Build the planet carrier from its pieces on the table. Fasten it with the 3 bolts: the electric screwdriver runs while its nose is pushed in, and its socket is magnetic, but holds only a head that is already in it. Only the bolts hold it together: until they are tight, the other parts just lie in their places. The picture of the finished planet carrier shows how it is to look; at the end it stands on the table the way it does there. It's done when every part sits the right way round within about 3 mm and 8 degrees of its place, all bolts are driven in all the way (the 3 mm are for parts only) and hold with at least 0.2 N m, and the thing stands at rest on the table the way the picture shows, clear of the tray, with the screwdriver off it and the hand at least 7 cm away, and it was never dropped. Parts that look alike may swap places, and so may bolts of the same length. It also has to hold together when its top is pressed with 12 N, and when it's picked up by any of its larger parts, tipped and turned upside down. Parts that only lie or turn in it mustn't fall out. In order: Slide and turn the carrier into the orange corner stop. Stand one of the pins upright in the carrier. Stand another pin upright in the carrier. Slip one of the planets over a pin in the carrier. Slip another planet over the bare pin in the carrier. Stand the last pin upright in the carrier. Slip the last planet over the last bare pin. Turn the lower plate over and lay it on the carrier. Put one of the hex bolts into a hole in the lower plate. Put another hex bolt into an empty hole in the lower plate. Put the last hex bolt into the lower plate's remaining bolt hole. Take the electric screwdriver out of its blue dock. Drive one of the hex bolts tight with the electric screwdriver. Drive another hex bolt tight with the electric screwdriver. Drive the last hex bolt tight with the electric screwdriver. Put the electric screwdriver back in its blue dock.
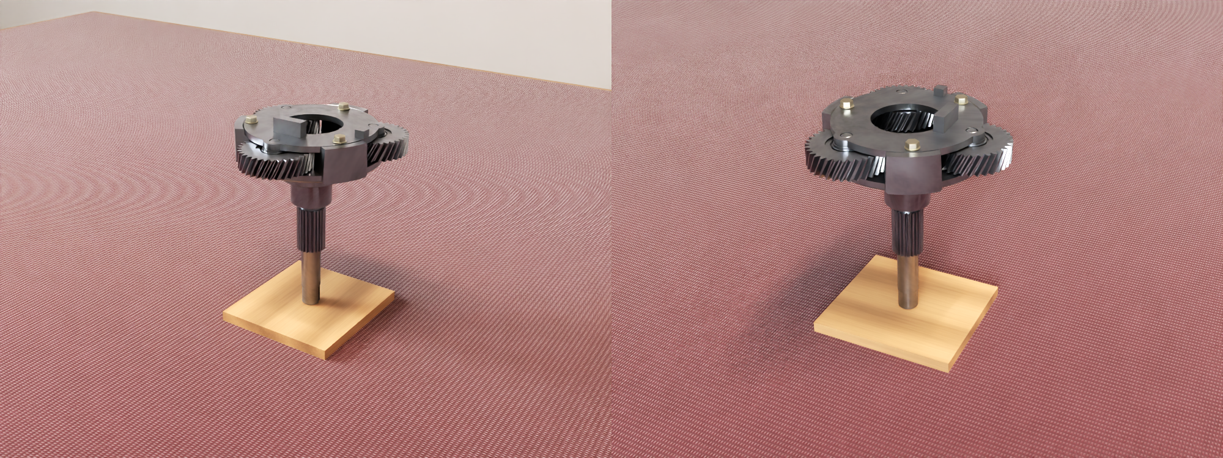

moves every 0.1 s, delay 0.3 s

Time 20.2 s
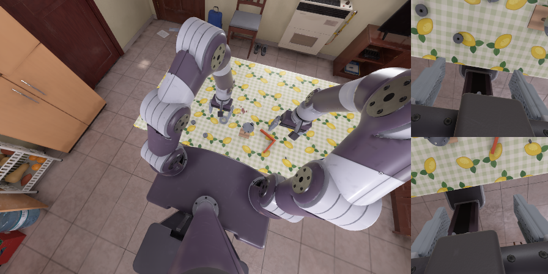C567 R588646318501600501594500466094e568536276 L522669355500600500594500467094e499552326

R499499499 L499499499
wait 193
R499503499 L500503499
R499510499e500511500 L500510499e500511500
R500518499e499520499 L499518500e499519499
R500523499e499526498 L499523500e499525499
R499526500e499528499 L499526499e499528499
R499527499e500528500 L499527499e500528499
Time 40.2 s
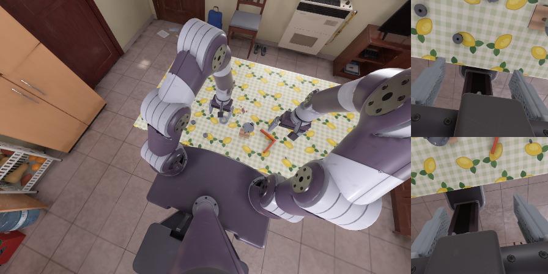C567 R588647318501600501594500466094e568538276 L522670355500600500594500467094e500554326

R499525499e500526500 L499525499e500526500
R499520499e500521499 L499520499e500521500
R499512499 L500513499
R499505499
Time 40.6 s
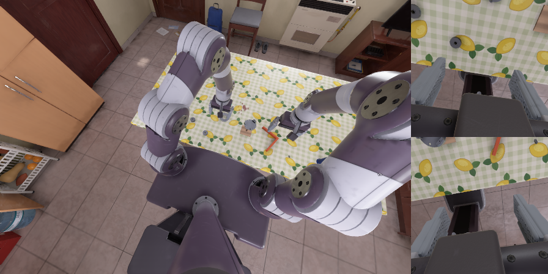C567 R588648318501600501594500466094e568539276 L522671355500600500594500467094e500556326

hold
hold
hold
hold
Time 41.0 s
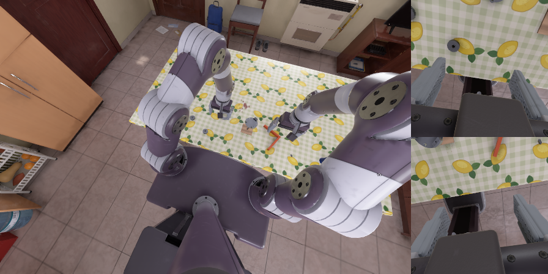C567 R588649318501600501594500466094e569538276 L522672355500600500594500467094e500555326

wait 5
R499501501
R498503504500499500500
R496507509500497500500
R495511513500496500500
R493516519500494500500
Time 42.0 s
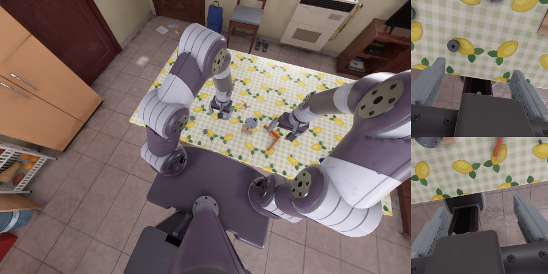C567 R588650319500600501594500467094e569539278 L522672355500600500594500467094e500555326

R491521524501491500500
R489526529501488500500
R488529533501486500500
R487530535501484500500
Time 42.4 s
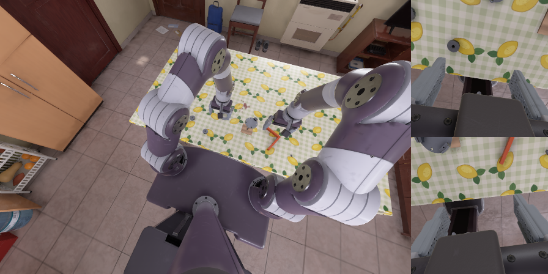C567 R585658327500600500597500476094e570544287 L522672355500600500594500467094e500555326

R487530536501484500500
R487531536501485500500
R488530535502486500500
R490527530502489500500
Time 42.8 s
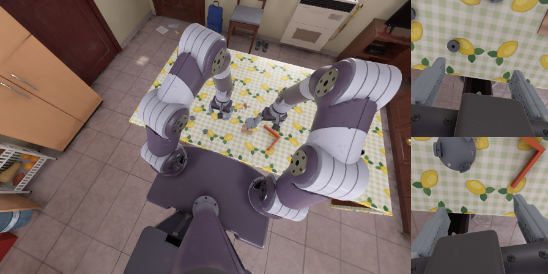C567 R580671342500600500600500498094e570556302 L522672355500600501594500467094e500555326

R492525523501491500500
R494519514
R497513506502498500500
R499507501
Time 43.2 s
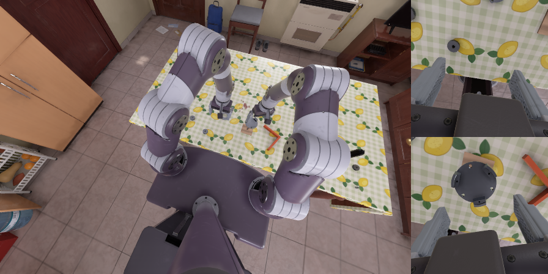C567 R575684354500600500599500515094e568569314 L522672355500600500594500467094e500555325

R500502499501500500500
hold
hold
hold
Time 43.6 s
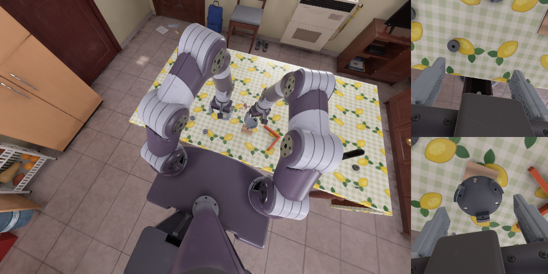C567 R575687356500600501599499517094e568572316 L522672355500600500594500467094e500555326

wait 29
R500501499
R499505499
R499510499
R499514499
R499514499
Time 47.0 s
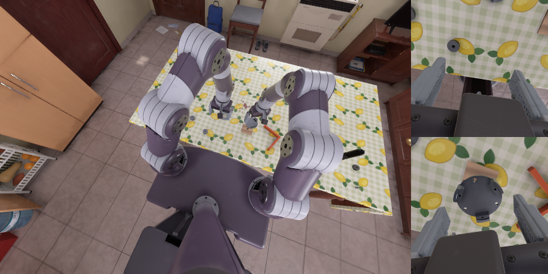C567 R575688356500600501599499517094e568573316 L522672355500600500594500467094e500555326

R499511499
R499506499
R500503499
R500501499
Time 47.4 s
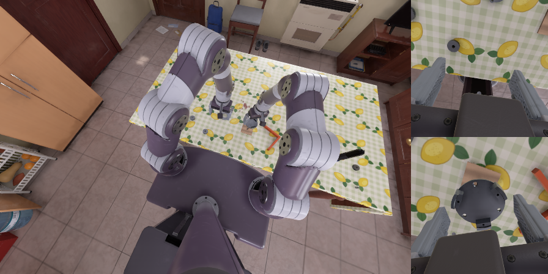C567 R574694356500600501599500517094e568578318 L522672355500600500594500467094e500555326

hold
R499500499500500500460
R499499499500500500460
R500499499500500500460
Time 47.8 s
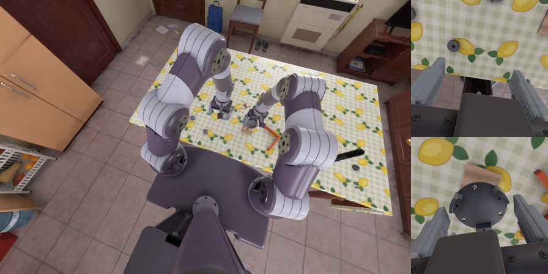C567 R574696356500600501599499517094e568579318 L522672355500600500594500467094e500555326

R500499499500500500490
R500499499500500500490
R500498499500500500490
R500496499
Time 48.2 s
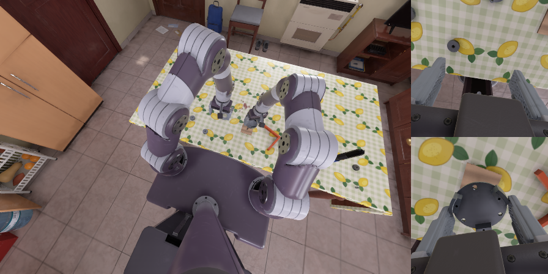C567 R574696356500600501599500517079e568579318 L522672355500600500594500467094e500555325

R499494499
R499492499
R499493499
R499494500
R500496500
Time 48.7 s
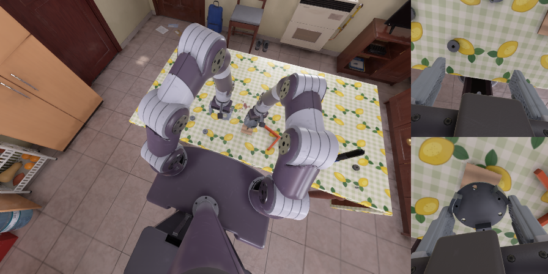C567 R574694356500600501599500517079e568578318 L522672355500600500594500467094e500555325

hold
hold
hold
hold
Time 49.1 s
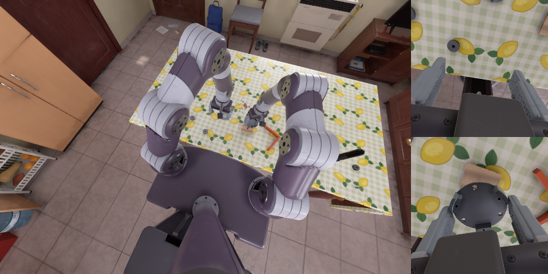C567 R574694356500600501599500517079e568577318 L522672355500600500594500467094e500555325

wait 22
R503497496
R507496494500498500500
R508496494500491500500
R507497495500484500500
R506497496500476499500
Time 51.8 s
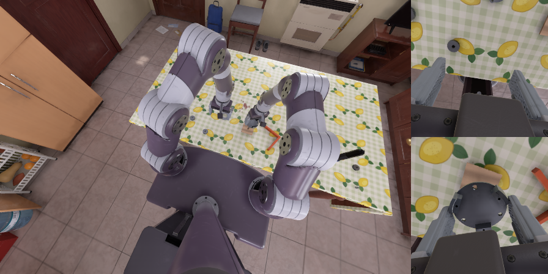C567 R576693355500600501598500518079e569576317 L522672355500600500594500467094e500555325

R507496496500470499500
R507496495500468500500
R507497495500468500500
R506497495501468500500
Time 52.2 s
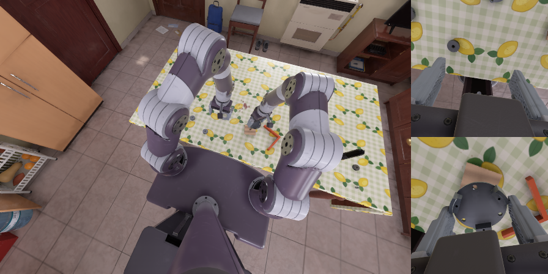C567 R579693353500600501586499550079e571576316 L522672355500600500594500467094e500555325

R507497495501469500500
R507498495500473500500
R505500496500479500500
R503503497500488500500
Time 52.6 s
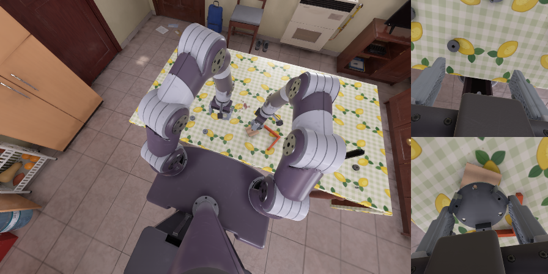C567 R582692351500600502553499585079e573575315 L522672355500600500594500467094e500555325

R502506497
R501505498
R500502499
R499500499
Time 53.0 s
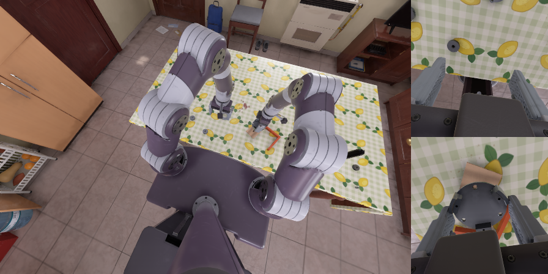C567 R584694350499600501535499594079e575576315 L522672355500600500594500467094e500555326

R499499499
hold
R499501499501500501515
hold
